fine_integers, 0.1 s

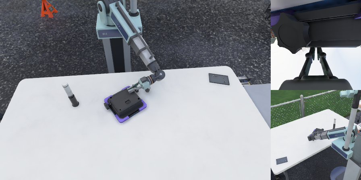R 599 91 92, 34 -92 -17, 94 34 4, 6. Base. Camera 1258 71 949, -61 5 -79, 9 100 0
59915,9116,9217,10727,14755,-8495,601,0,0,0

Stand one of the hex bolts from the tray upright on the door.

59914,9117,9216,10728,14756,-8496,1218,0,-1,0
